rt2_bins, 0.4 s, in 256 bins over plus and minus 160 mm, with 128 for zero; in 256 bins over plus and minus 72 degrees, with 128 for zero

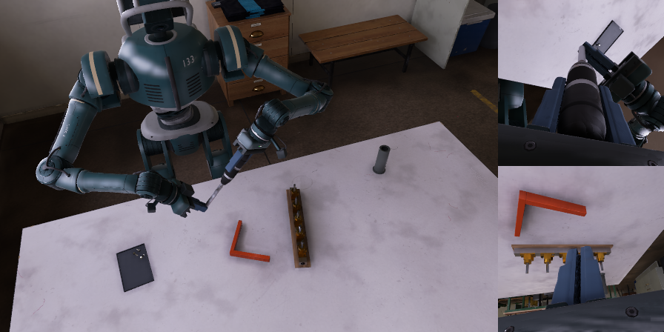R 425 -7 166, -4 62 -78, -99 -11 -4, 3. L 412 111 294, 3 -65 -76, 47 -66 58, 33. Base. Camera 1198 -37 1123, -67 17 -72, 29 96 -5

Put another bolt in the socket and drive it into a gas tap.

0 128 128 128 128 128 128 214 128 128 128 128 128 128 255 128 128 128
